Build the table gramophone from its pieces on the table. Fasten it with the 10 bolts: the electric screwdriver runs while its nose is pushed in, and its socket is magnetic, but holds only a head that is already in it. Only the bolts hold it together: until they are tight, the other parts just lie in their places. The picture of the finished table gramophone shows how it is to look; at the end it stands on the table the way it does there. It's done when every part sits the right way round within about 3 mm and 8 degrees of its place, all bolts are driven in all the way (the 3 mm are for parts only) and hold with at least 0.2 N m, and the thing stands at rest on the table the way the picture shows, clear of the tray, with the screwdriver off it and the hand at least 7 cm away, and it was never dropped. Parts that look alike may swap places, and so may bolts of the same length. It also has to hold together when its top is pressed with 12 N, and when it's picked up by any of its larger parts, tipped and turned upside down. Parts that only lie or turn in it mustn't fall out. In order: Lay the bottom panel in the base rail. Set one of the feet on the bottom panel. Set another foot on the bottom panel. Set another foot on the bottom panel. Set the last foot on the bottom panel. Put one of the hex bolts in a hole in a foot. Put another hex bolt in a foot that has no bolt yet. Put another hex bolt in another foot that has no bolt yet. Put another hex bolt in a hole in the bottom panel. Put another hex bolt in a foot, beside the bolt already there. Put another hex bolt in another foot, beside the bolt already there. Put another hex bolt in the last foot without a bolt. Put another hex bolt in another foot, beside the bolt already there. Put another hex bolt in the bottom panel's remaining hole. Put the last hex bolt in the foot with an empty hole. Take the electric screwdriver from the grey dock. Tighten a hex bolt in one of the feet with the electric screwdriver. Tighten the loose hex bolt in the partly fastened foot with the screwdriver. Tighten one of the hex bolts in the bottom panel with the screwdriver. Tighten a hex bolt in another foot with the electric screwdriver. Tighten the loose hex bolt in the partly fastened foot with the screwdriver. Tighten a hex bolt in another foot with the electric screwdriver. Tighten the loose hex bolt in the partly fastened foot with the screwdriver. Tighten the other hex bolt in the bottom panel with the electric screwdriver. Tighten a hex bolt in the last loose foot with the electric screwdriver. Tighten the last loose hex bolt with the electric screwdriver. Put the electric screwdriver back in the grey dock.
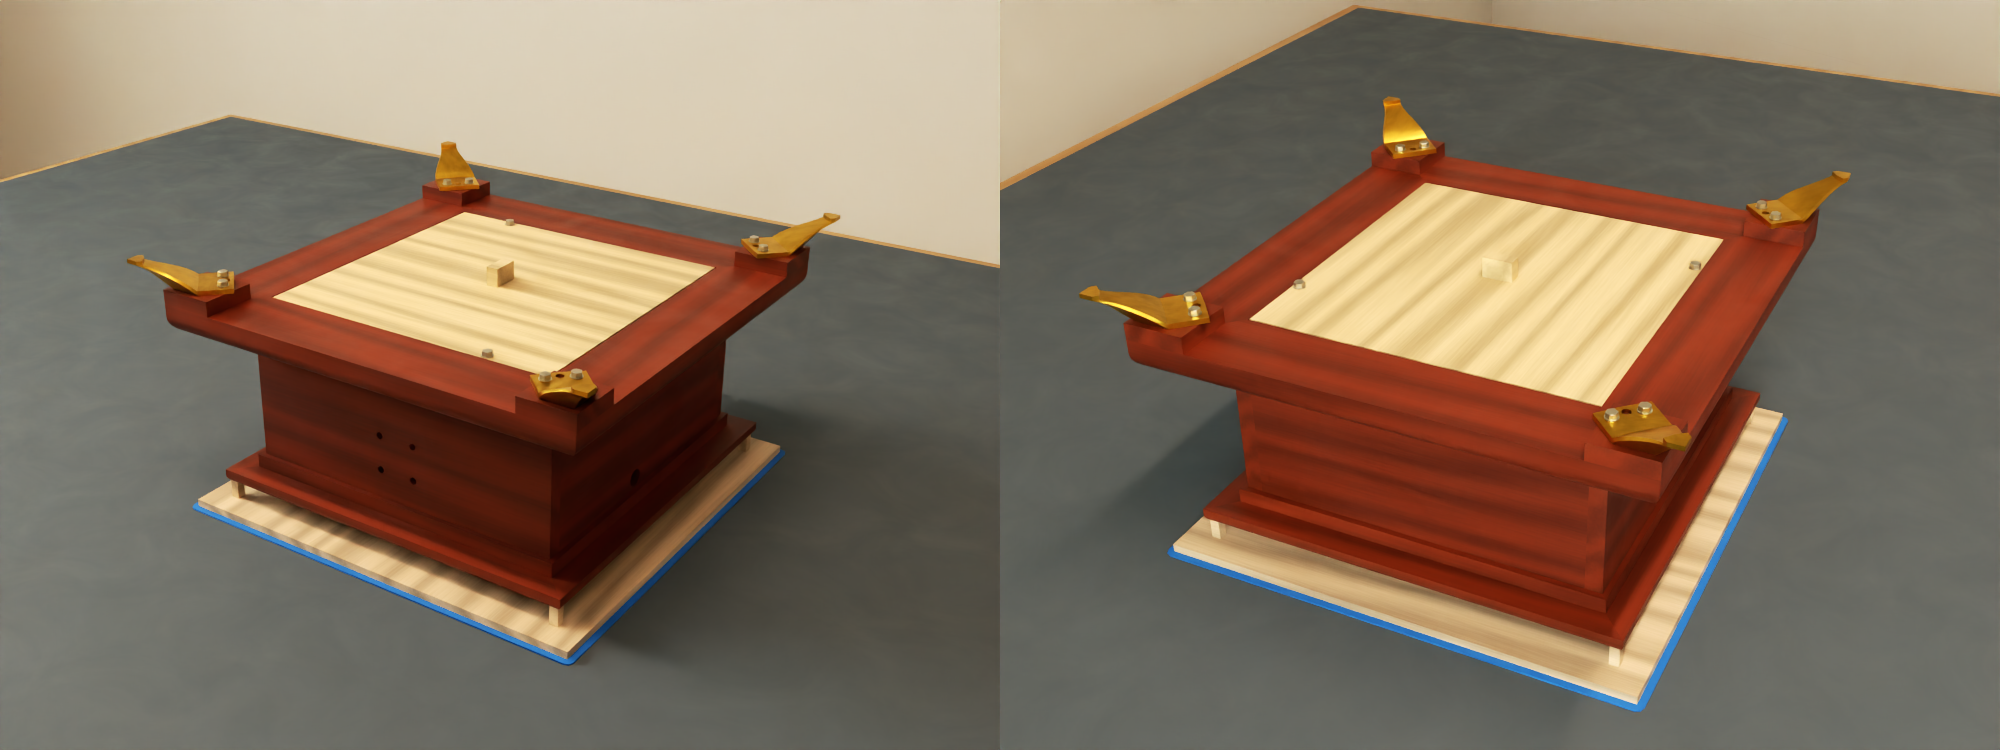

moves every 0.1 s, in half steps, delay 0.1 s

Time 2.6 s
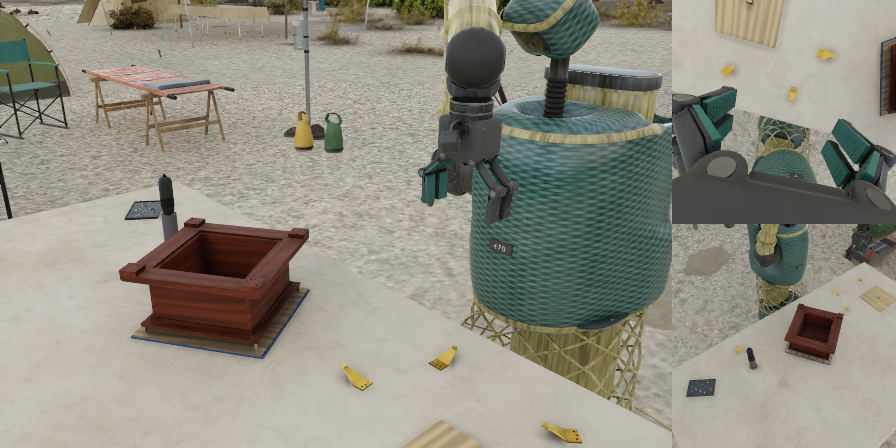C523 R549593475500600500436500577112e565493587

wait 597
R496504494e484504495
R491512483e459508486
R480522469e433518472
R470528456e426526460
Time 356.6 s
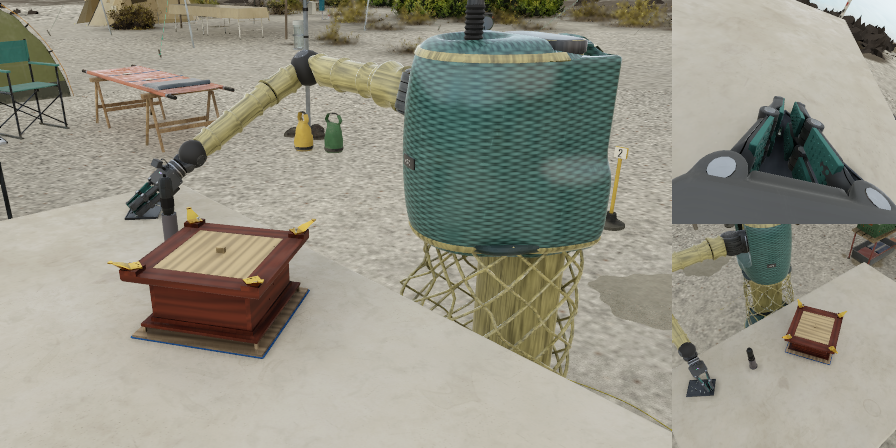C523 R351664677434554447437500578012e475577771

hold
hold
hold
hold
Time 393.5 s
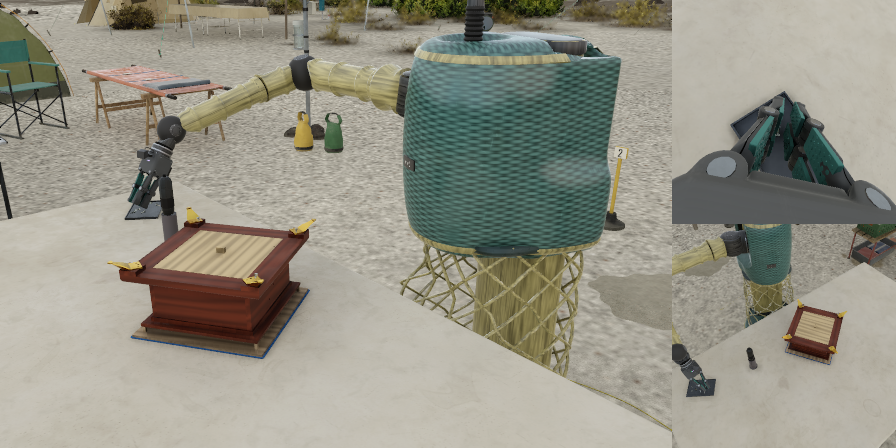C523 R351660683460581457427500568012e472581769

hold
hold
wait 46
R502500498494498506500
R504502500485498515500
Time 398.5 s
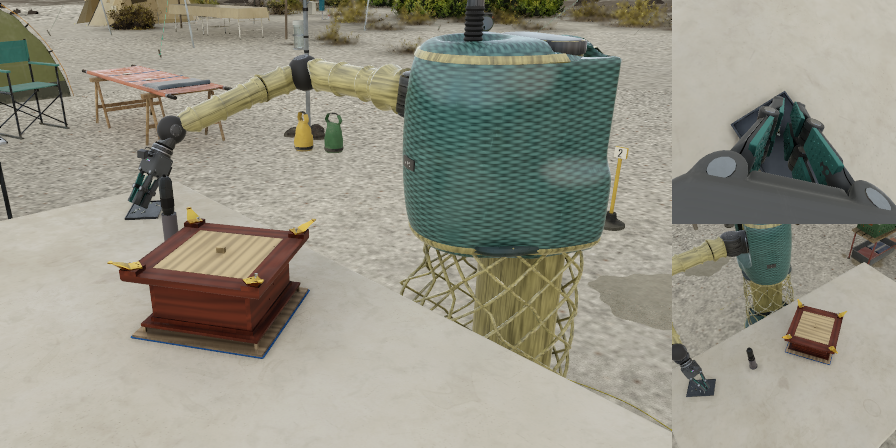C523 R351660683460581457427500568012e473581769

R506506506477498521500
R506506506475498521500
R506506506475498523500
R506506504475496523500
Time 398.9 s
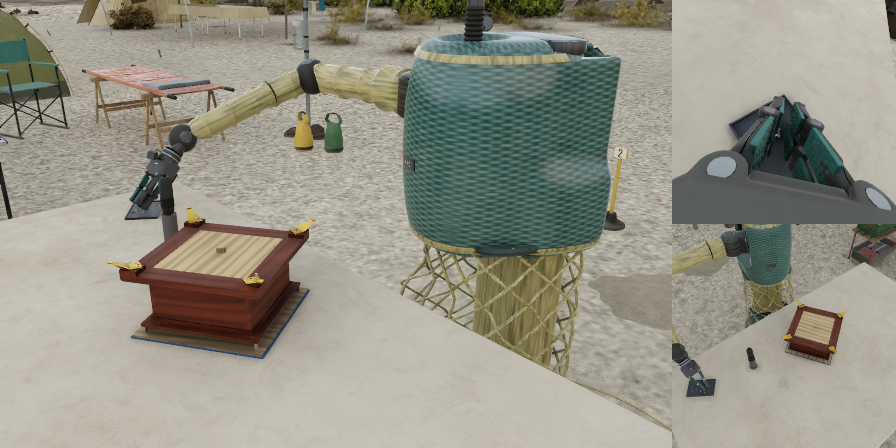C523 R352662684450566444426500567012e478585774

R506506506479498517500
R502506504489500509500
R500506502
R500504498
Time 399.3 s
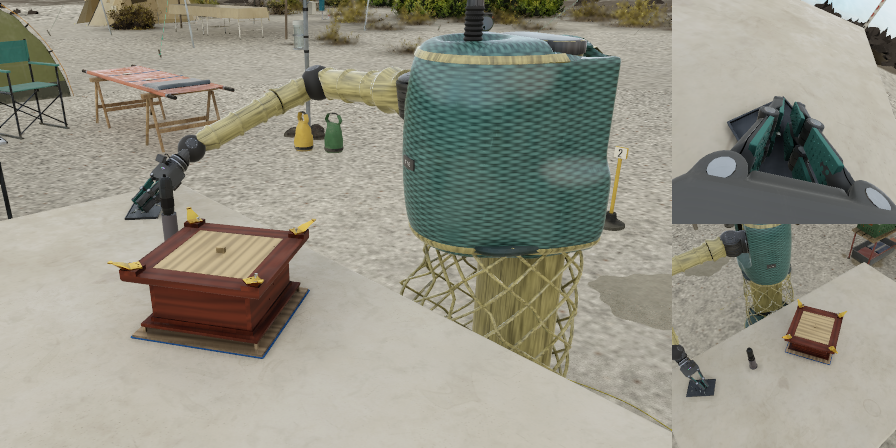C523 R353663685445554437425500566012e483590777

hold
R502500498
R500500498500500500488
hold
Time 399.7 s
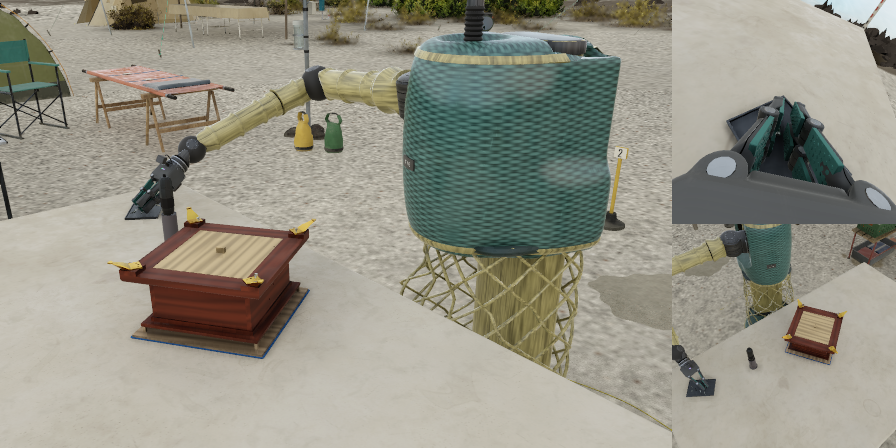C523 R353664685444554437425500566011e483591777

hold
R502500500
hold
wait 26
R502490498
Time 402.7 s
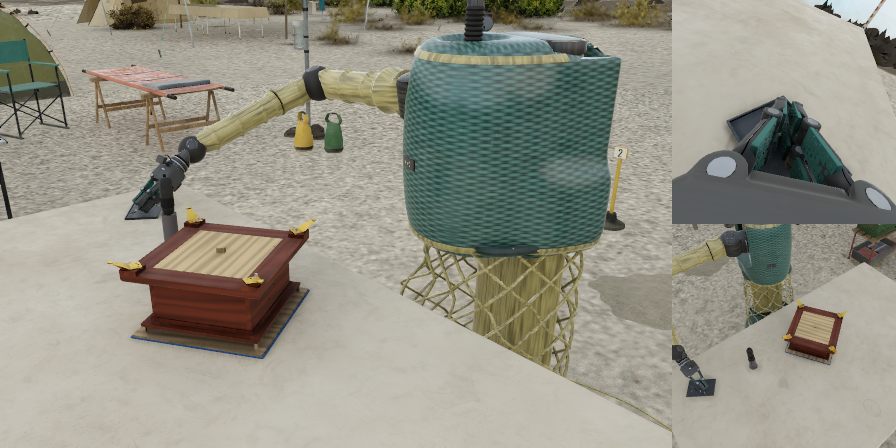C523 R353664685444554437425500566006e483591777

R502476498
R506458492
R515448485502500498500
R521444473504500496500
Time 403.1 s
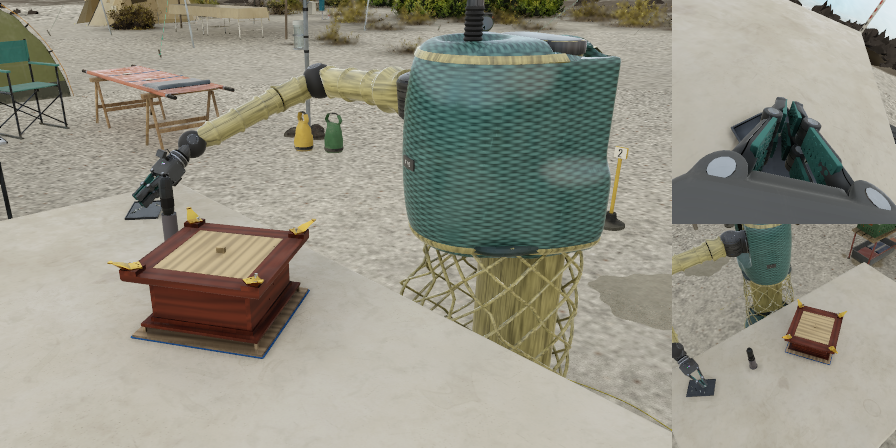C523 R354658684444554437425500566006e484589778

R526440463506498496500
R532436454506498494500
R541432446508498492500
R543428442508498492500
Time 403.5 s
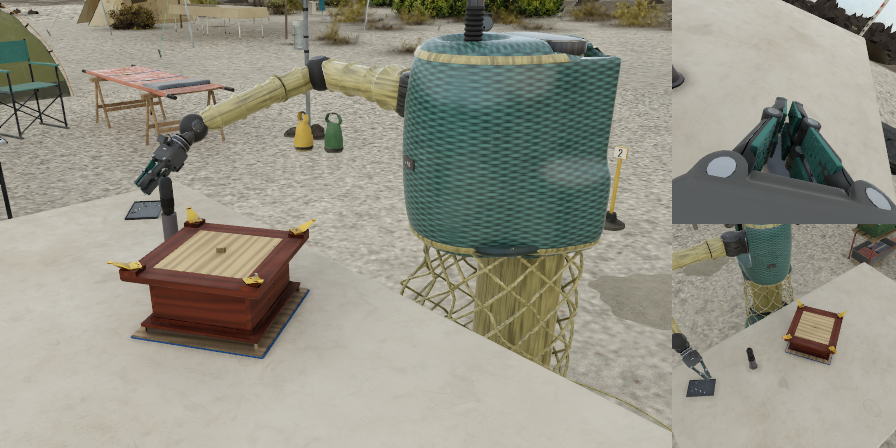C523 R360645676447559439425500566006e486583779

R543430440508498492500
R545430440509498490500
R545428438508498492500
R547428438510498493500
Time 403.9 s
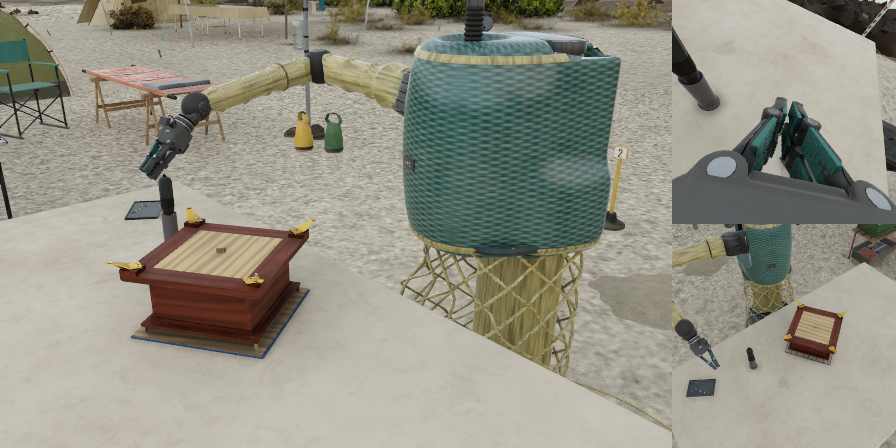C523 R369630664451565443424500565006e485577778

R551430441510498493500
R551432439509498490500
R552436433509498490500e471474476
R552448427511498491500
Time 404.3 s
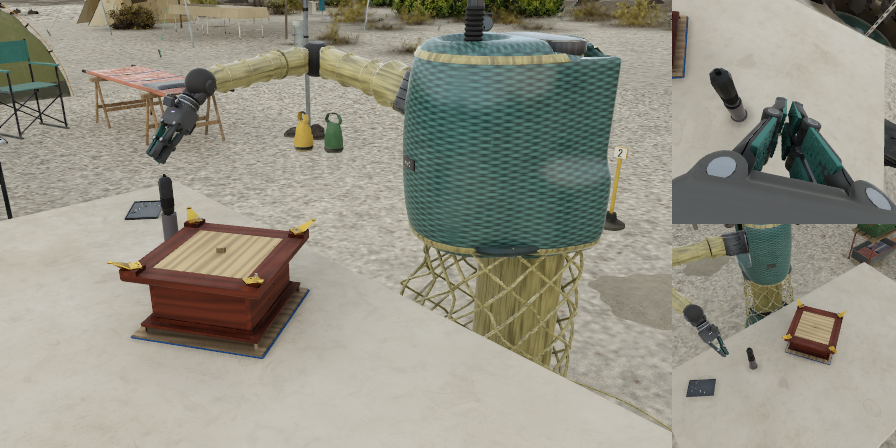C523 R379615651455572447424500565006e482571775

R556462423511498491500
R560474421511498491500
R562488419513498491500
R562496417513496489500e449466445
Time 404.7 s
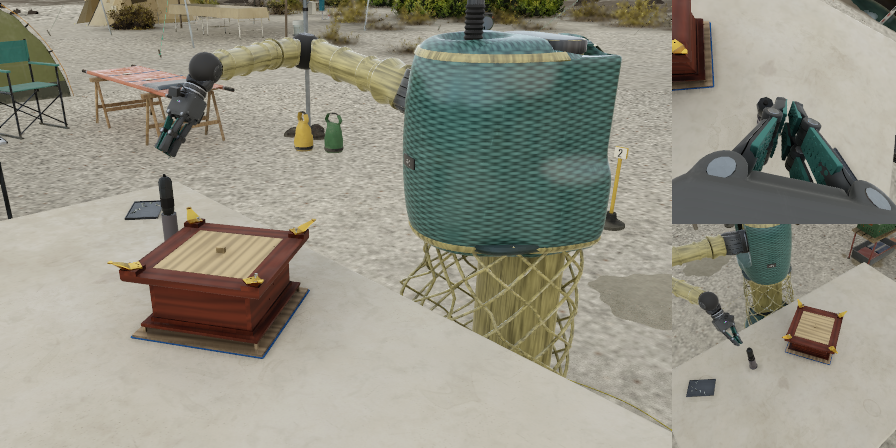C523 R392607634461579452423500564006e473563768

R560502417513496489500
R562504417513498489500
R562502417513498491500e450464429
R562502417513498491500
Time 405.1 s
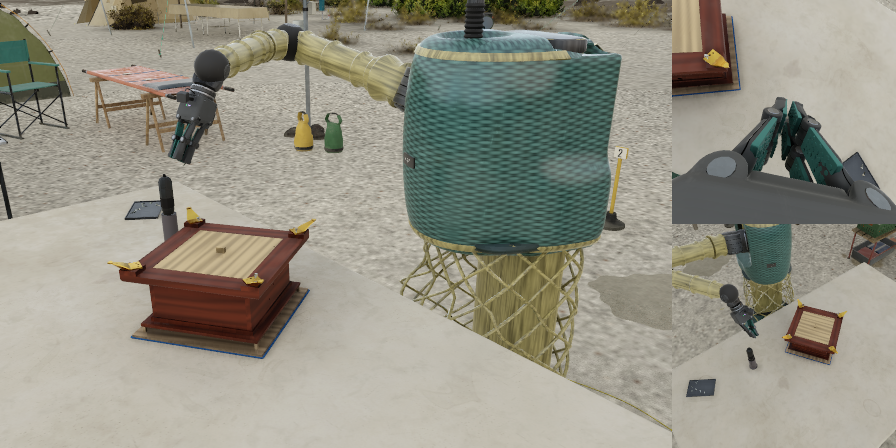C523 R404608616468586460422500563006e462555755

R560504417513498491500
R558506419513498491500e454464413
R560512419513498491500
R562512419511498491500e459472408
